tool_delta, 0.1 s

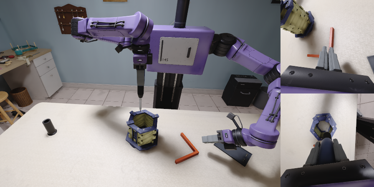R 6 275 514, 3 100 0, 7 0 100, 34. L 314 529 402, -64 66 40, 77 59 24, 6. Base. Camera 620, 1 56 83, 100 -1 0

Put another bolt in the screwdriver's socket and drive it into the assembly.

R534508503500501500491 L480548474478482535502 B500500500
